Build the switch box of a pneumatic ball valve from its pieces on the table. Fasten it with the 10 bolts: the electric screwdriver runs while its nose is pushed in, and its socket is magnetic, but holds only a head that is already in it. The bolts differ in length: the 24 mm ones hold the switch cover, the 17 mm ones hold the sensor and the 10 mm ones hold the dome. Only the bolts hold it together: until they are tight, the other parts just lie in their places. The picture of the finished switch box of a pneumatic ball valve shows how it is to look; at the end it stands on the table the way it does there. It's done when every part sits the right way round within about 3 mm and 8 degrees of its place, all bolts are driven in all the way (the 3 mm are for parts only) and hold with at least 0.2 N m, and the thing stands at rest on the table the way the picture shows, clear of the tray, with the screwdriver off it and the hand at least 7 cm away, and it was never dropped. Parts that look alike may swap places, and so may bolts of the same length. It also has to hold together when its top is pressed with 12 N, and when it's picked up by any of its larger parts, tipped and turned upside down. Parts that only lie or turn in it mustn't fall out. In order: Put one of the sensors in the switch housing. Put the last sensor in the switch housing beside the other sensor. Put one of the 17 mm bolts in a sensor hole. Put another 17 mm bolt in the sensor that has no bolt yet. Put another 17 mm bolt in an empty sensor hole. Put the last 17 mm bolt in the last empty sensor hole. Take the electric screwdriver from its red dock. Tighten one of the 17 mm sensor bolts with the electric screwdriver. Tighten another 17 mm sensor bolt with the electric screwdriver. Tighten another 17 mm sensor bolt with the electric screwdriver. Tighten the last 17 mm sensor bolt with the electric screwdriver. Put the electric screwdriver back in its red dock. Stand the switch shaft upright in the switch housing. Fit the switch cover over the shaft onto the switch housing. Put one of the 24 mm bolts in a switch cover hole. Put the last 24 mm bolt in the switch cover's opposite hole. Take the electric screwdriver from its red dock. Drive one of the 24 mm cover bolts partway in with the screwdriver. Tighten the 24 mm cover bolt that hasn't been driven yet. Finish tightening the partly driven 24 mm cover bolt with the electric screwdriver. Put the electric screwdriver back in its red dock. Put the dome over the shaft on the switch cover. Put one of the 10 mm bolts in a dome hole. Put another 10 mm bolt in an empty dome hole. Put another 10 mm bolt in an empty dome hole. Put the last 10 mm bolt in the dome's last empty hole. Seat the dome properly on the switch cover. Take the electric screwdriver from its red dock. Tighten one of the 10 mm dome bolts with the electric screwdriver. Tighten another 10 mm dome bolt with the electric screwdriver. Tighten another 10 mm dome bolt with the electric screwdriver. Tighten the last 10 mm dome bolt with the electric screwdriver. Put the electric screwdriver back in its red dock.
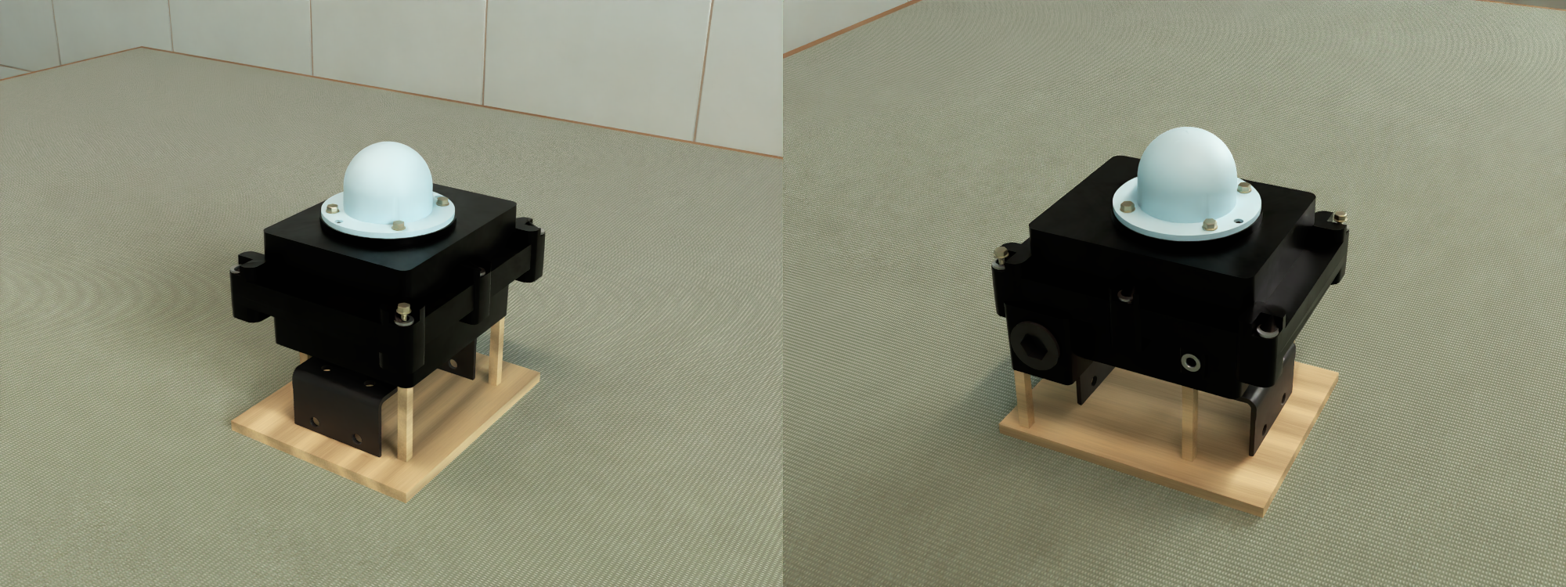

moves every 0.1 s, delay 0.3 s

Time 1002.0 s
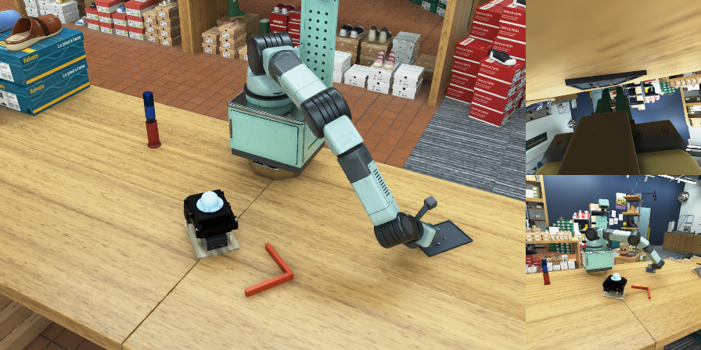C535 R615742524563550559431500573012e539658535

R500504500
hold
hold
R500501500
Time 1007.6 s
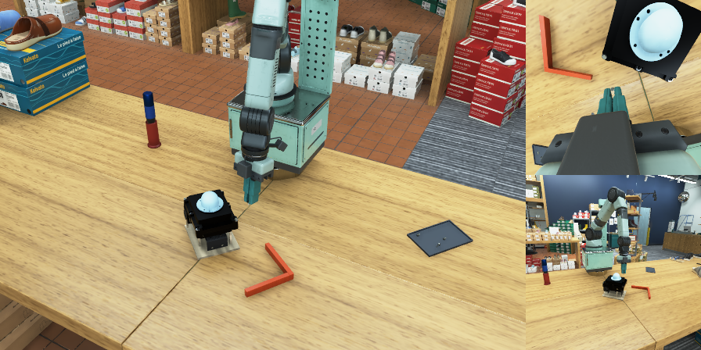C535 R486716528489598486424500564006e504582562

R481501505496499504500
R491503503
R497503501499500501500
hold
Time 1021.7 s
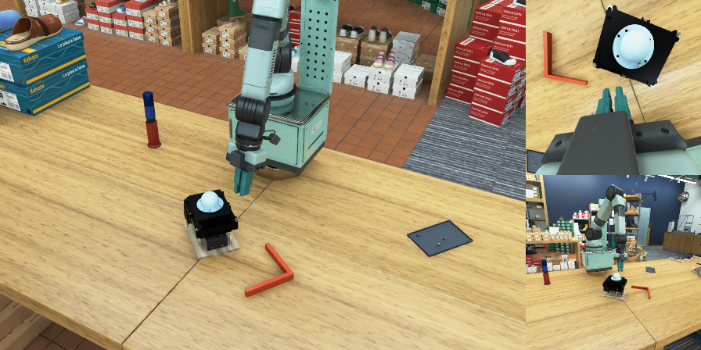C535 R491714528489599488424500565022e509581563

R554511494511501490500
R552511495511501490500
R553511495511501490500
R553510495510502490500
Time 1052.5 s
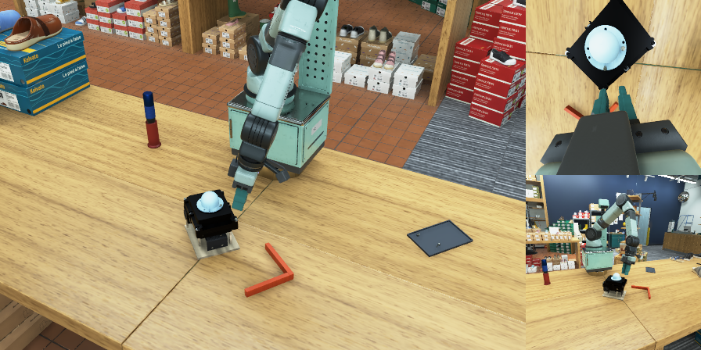C535 R489716519481598503517500599024e522590555

R550512500500489485500
R551512501500489485500
R549511501500489485500
R549511501501489484500
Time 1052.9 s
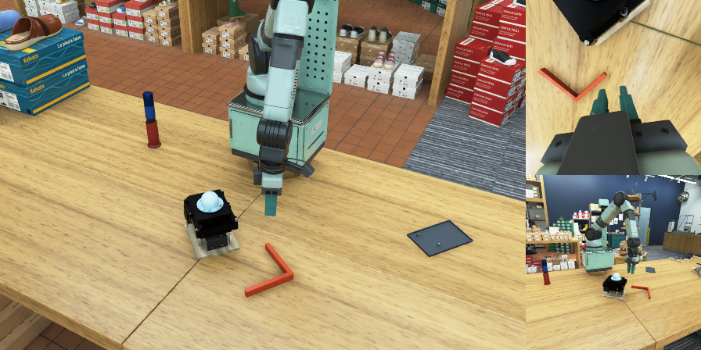C535 R510721518501600500500500600024e515590554

R548510502503489484500
R548509502503489485500
R549509501503489485500
R548509502504489486500
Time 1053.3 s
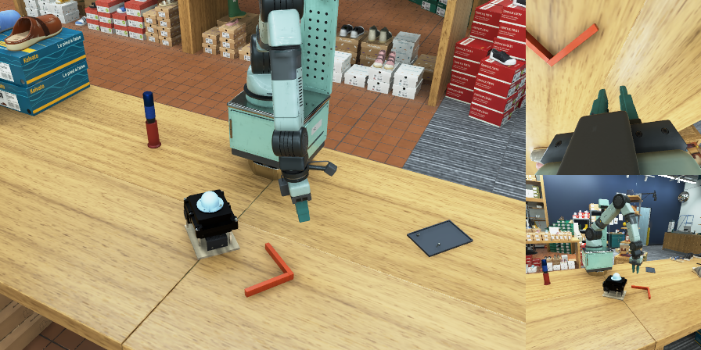C535 R531726519523597503484500599024e507595549

R547509502505489486500
R548510503505489486500
R548510504505489486500
R548510504506489486500
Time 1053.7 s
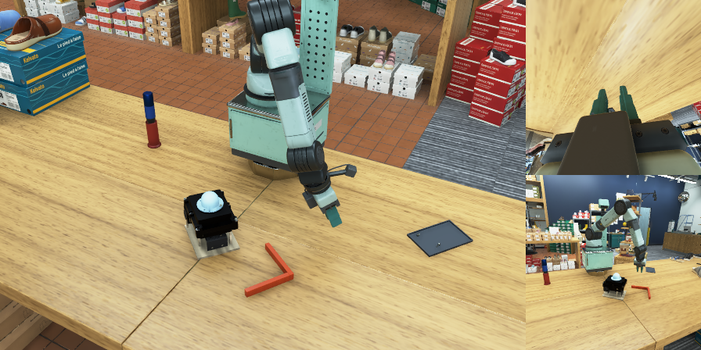C535 R552730520541590514468500595024e505606541

R546509503507489487500
R546508503507489487500
R547507504507489487500
R547507506508489488500
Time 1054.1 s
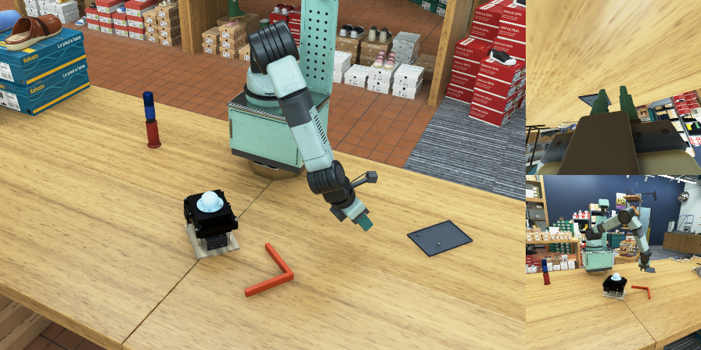C535 R570733521553580528454500589024e506618535

R546507508509489488500
R541507506508491490500
R535506503507492492500
R525505502505494494500
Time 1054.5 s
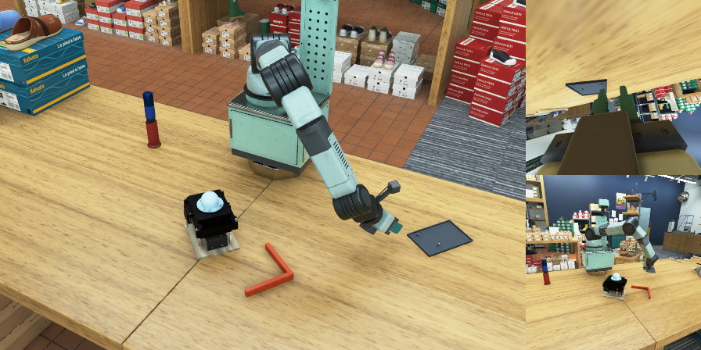C535 R593737524561563548438500578024e518641530

R515504502504497496500
R507501501502499498500
hold
hold
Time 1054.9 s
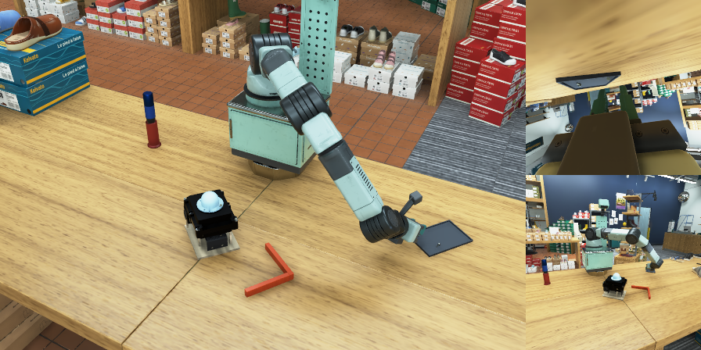C535 R606739525561551560430500571024e527655531

hold
hold
hold
hold
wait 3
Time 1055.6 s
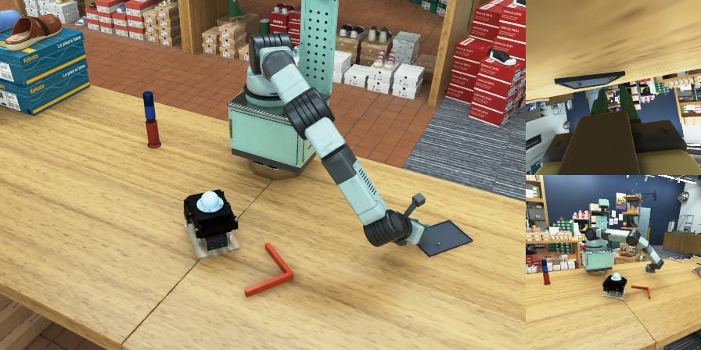C535 R607739526561550561429500571024e527655531

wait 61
R500501500500500500486
R500502500500501500500
R500504500
R500507500500502500500
R500508501
R500508501500501500500
R500506500
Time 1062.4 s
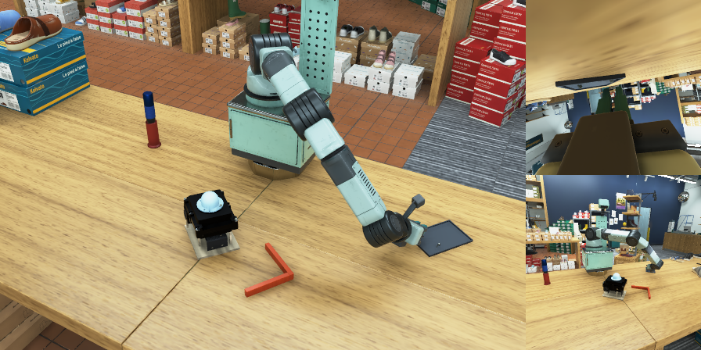C535 R607741525562550560431500572010e527656531

R500505499
hold
R500502501
hold
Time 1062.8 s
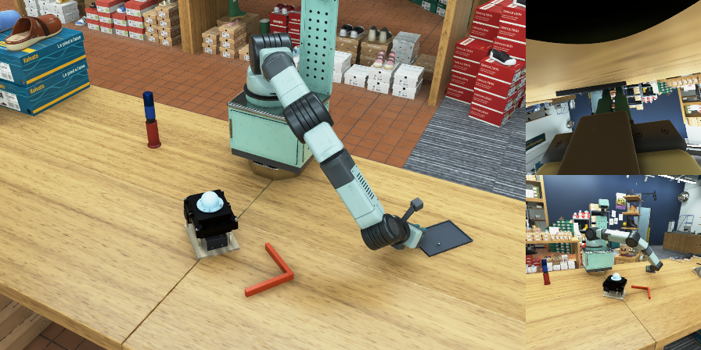C535 R607744525563550560431500573010e527659531

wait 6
R500501500500500500490
hold
hold
hold
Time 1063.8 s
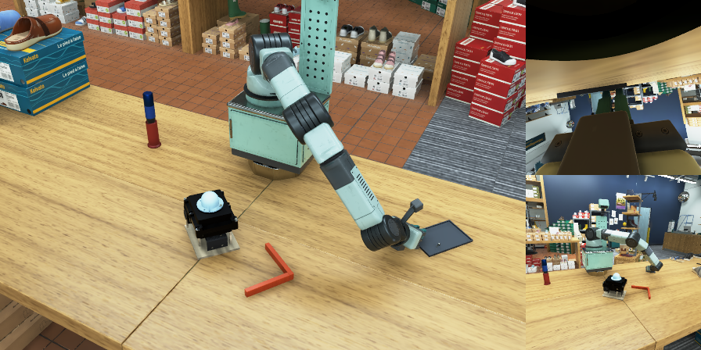C535 R607744525563550560431500573010e527659531

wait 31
R499499500
R499495500
R497486500498498501500
R494478500497495503500
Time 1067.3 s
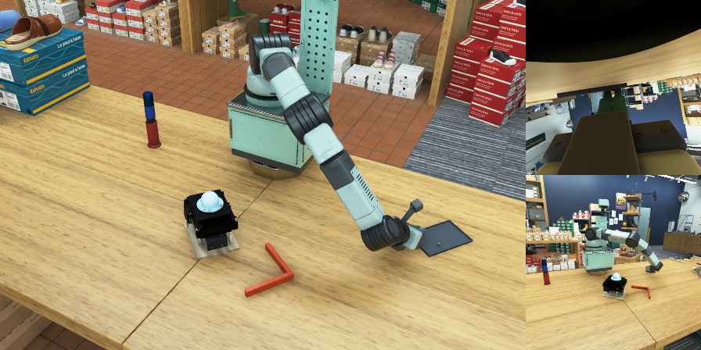C535 R607744525563550560431500573006e527659531

R489468499495492505500
R485460500494490506500
R481457499493488506500
R480454498492487506500e500454508
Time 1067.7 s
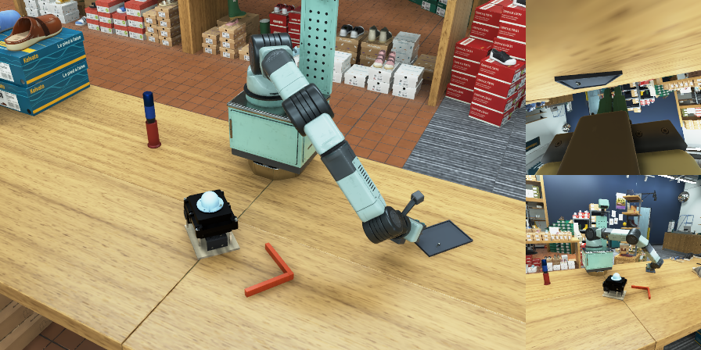C535 R605737525559554561428500569006e527653531

R481454498492486506500
R482454498491486506500
R478459497491486506500
R471467494490487506500
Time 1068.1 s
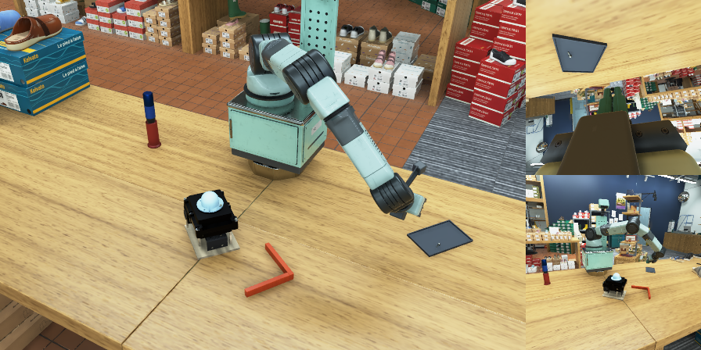C535 R597718525543565563417501556006e527632533

R462479492490487505500
R454489491490486504500
R447497491490486503500
R447501492490487503500
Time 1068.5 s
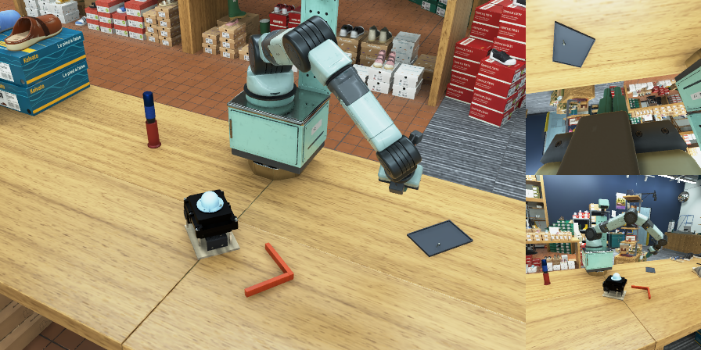C535 R587702523525577559408501538006e527615539

R445502492489487503500
R446502493489486502500
R446502494489486501500
R446501495489487501500
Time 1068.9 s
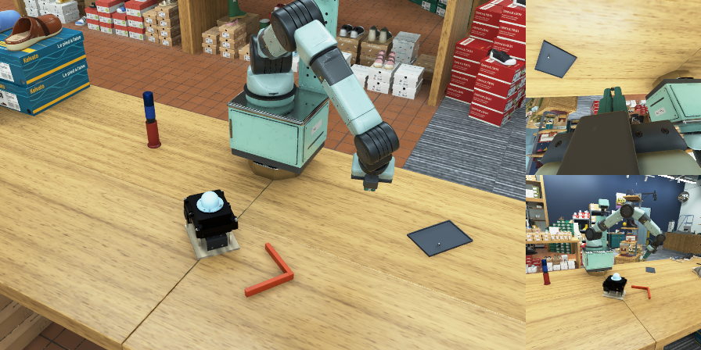C535 R564701519510586550402501519006e520605543

R446501496489487501500
R446501496489486500500e474481516
R446500497489486499500
R447499500489487499500
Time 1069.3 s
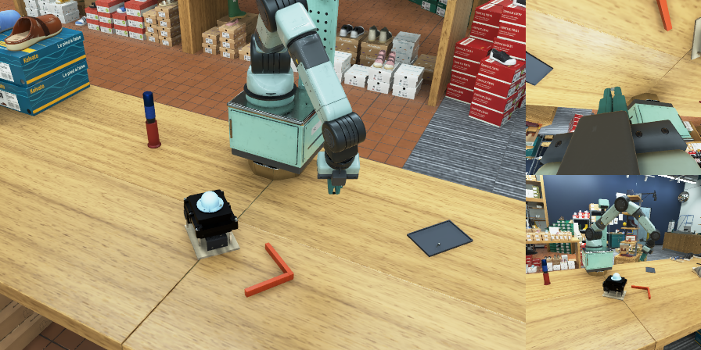C535 R538702517500594534400501497006e508593551

R447499502489487499500
R448499504489487498500
R448499505489486497500
R450499506489486496500
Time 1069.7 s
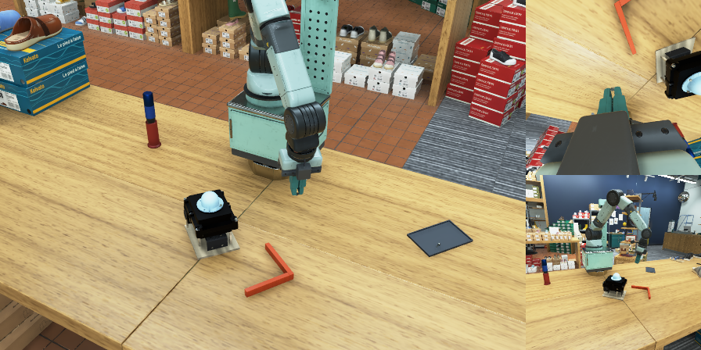C535 R515702516496598517403500476006e497585559

R451499506490487496500
R453500506490487495500
R451499508490486494500
R453499509490486494500
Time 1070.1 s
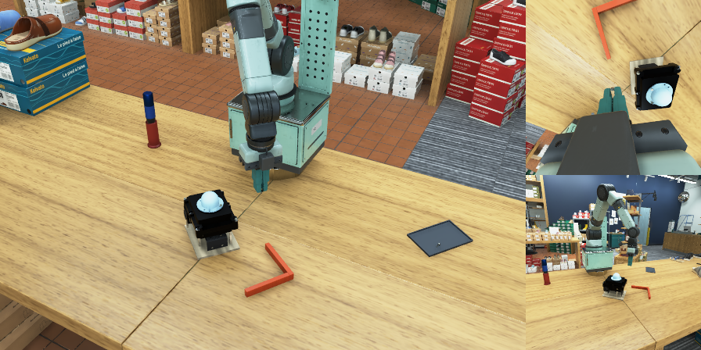C535 R493701519500600501410500457006e484580569

R453500510490486494500
R453503513490486493500
R460507512491487493500
R465512511492487493500
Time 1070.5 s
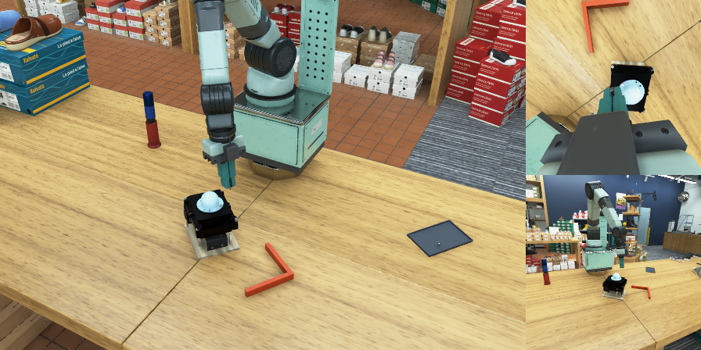C535 R473701522510599487421500439006e465580582

R477519509494489494500
R487523506496493495500
R494521503498496497500
R497517502499498499500
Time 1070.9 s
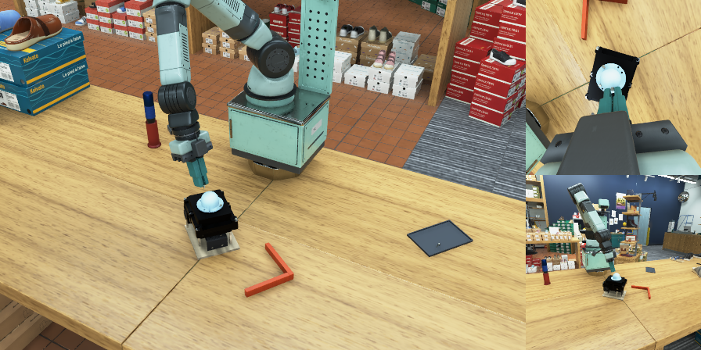C535 R459705527522595479432500427006e448587592

R499511501
R500507500
R500503500
hold
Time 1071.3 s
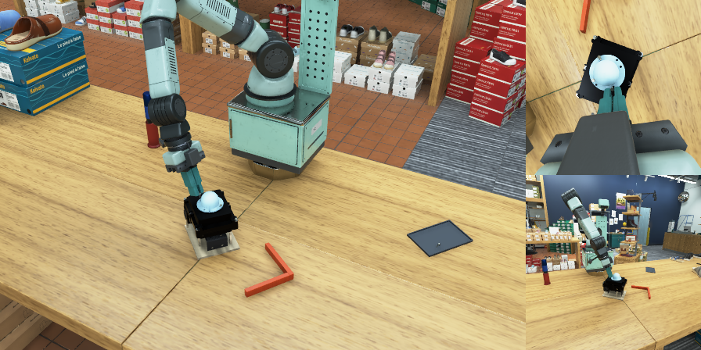C535 R457713528527594478436500423006e438596594

hold
hold
hold
hold
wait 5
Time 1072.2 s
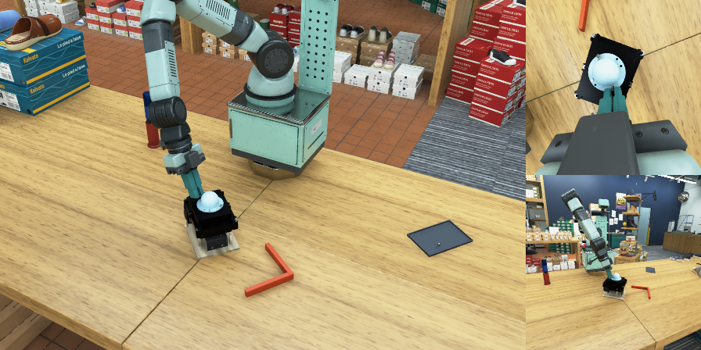C535 R457715528527594478436500423006e437597593

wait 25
R500501500
R500502500
R500503500
hold
R500501499
R500501499
R500501500
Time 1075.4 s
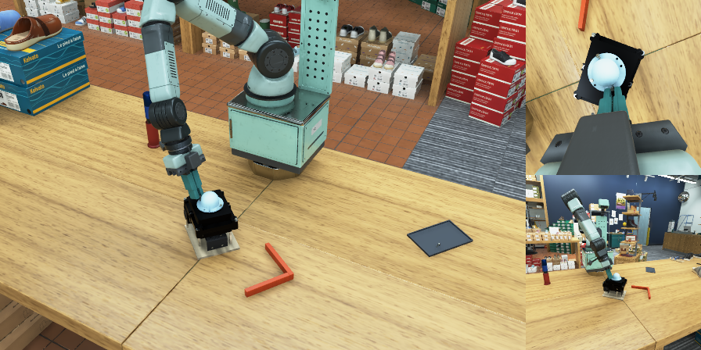C535 R457715528527594478436500423006e437597593

hold
R500501500
R500501500
R500501500
R500501501
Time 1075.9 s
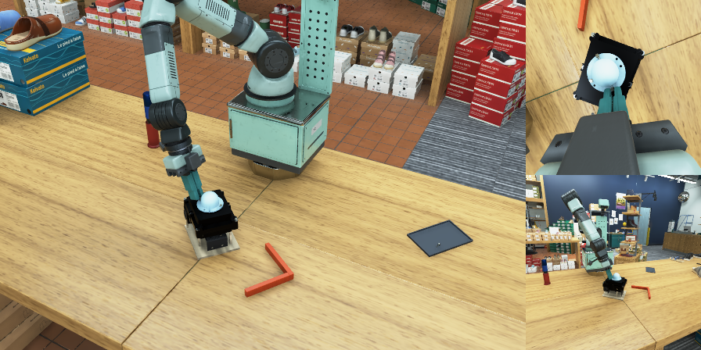C535 R457716528527594478436500423006e437598593

R501502501
hold
R500502500
hold
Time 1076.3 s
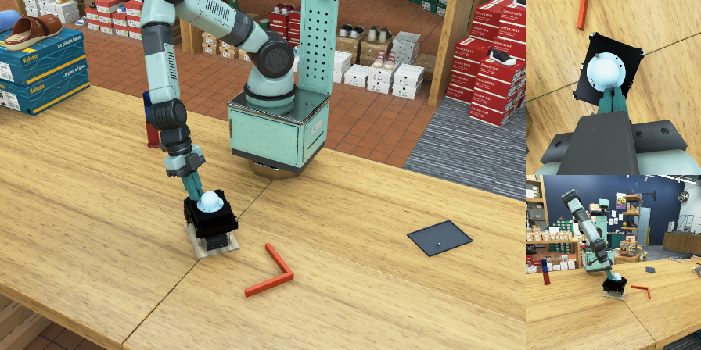C535 R457716528527594478436500423006e437598593

R500502500
hold
R500500500
hold
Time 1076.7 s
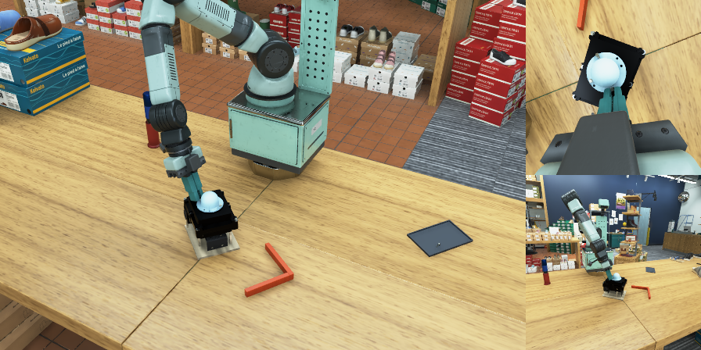C535 R457717528527594478436500423006e437598592

hold
hold
hold
hold
hold
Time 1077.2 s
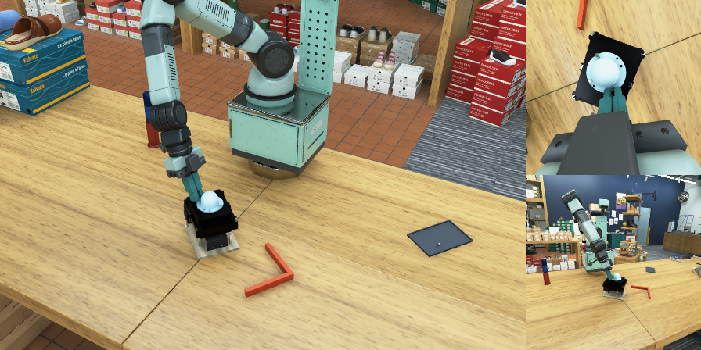C535 R457717528527594478436500423006e437598592

hold
hold
hold
hold
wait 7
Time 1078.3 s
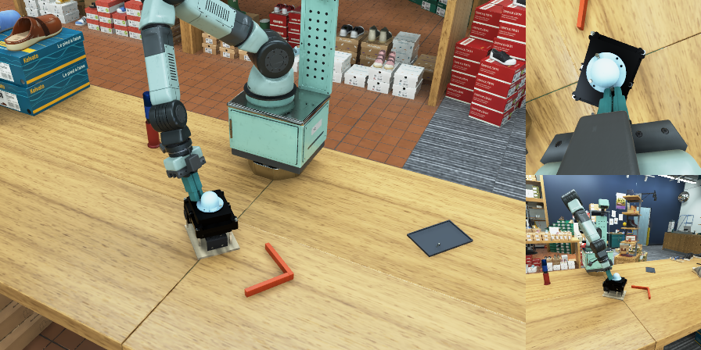C535 R457717528527594478436500423006e437598592

hold
hold
hold
hold
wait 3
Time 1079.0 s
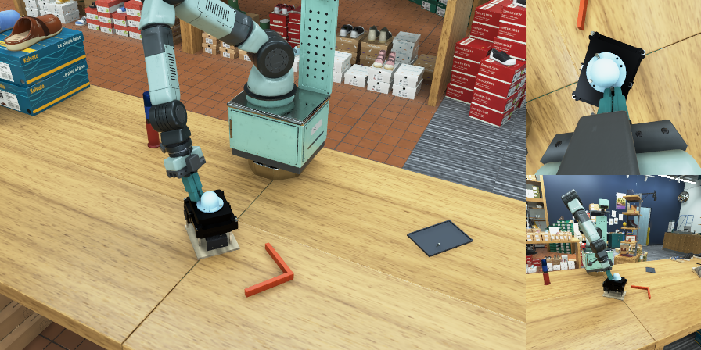C535 R457717528527594478436500423006e437598592

hold
hold
hold
hold
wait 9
